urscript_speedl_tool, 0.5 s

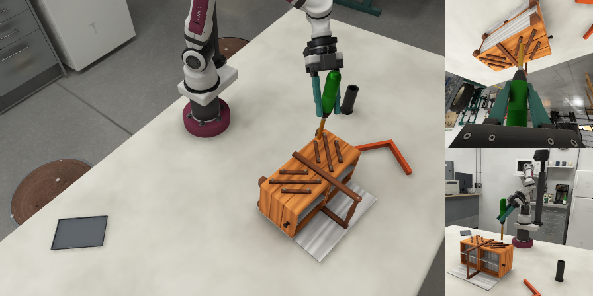R 226 622 609, 9 74 -67, 99 0 14, 32. Camera 921, -5 78 63, 100 6 0

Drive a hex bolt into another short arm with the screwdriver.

speedl(in_tool([-0.016, 0.092, 0.009, -0.18, -0.01, -0.19]), a=5)
rq_move(250)
